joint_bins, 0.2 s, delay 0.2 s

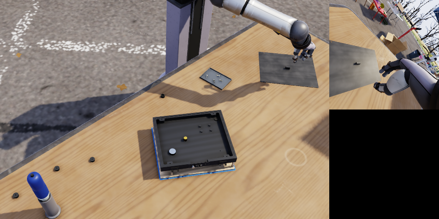R joints 116 32 50 66 -25 -60 -69, 585 -100 898, 0 -1 -100, 19 98 -1, 26, tips 12 20 104, 20 58 105, 5 58 105, -8 33 56. Torso joints 658. Base. Camera 983 -1178 1788, -47 44 -77, 67 75 1

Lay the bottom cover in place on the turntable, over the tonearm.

127 128 129 128 128 126 125 65 128 131 128 128 126 128 128 126 128 128 128 128 128 128 128 128
